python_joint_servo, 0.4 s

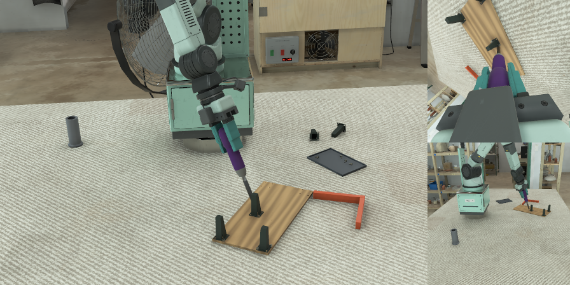R joints 30 37 35 133 35 -1 9, 407 44 169, 28 32 -90, -69 -59 -42, 35. Camera 1819 -7 840, -91 0 -42, 3 100 -4
arm.servo_j([0.519, 0.644, 0.619, 2.324, 0.617, -0.020, 0.164])
arm.gripper.move(0.035)

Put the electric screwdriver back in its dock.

arm.servo_j([0.539, 0.589, 0.624, 2.340, 0.621, 0.023, 0.170])
arm.gripper.move(0.025)
